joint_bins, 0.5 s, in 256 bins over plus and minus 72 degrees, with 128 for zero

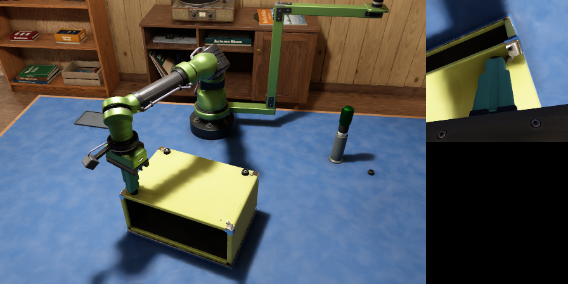R joints -14 53 -61 63 12 104 138, 514 -130 172, 0 0 -100, -46 -89 0, 0. Camera 1140 166 814, -78 -11 -61, -13 99 -1

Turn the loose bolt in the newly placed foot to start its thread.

135 120 148 127 115 121 56 0
